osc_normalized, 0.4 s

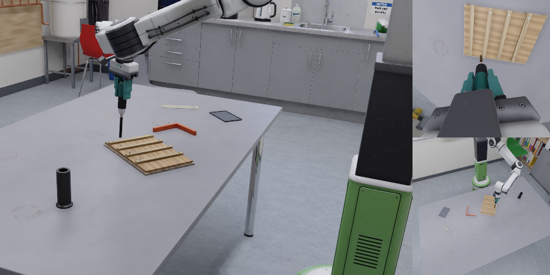R 805 -142 227, 7 -5 -100, -96 27 -8, 31. Base. Camera -11 1332 682, 30 -89 -34, -94 -34 7

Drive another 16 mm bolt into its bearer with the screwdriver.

[0.005, -0.001, -0.086, 0.053, 0.074, -0.002, 1.00, 0.000, 0.000, 0.000]
